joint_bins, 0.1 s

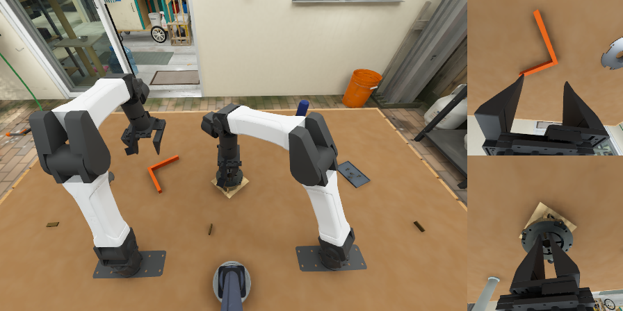R joints 46 33 73 72 92 48, 313 2 829, 5 -1 -100, 4 100 0, 15. L joints 1 20 78 77 91 -2, 397 298 889, 8 1 -100, 6 100 1, 75. Camera -82 -2 1403, 66 -2 -75, -3 -100 0

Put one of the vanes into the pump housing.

128 128 129 128 128 128 49 128 128 128 128 128 128 255
